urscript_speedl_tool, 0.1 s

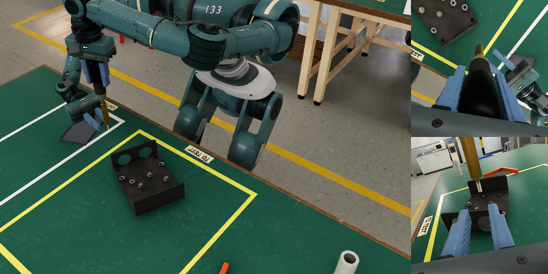R -316 747 929, 67 8 -74, -74 1 -67, 24. L -287 568 888, 0 100 0, -95 0 32, 36. Base. Camera 867, -1 65 76, 100 1 0

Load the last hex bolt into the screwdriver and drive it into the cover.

speedl(in_tool([0.027, -0.022, -0.038, -0.04, -0.87, 0.20]), a=5) # right
rq_move(200) # right
speedl(in_tool([0.128, -0.150, 0.032, 0.00, 0.00, 0.00]), a=5) # left
rq_move(255) # left
set_base([0.000, 0.000, 0.00])
